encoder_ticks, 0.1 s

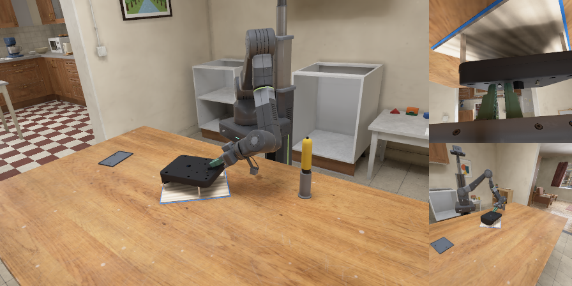R joints -62 62 83 -47 80 -30, 456 309 98, 41 -74 -53, 87 49 -1, 11. Torso joints 449. Base. Camera 958 1207 630, -45 -80 -40, -85 52 -8
1343,2756,2991,1515,2962,1712,11,449,0,0,2048

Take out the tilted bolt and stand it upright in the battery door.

1343,2756,2990,1515,2962,1712,8,449,0,0,2048
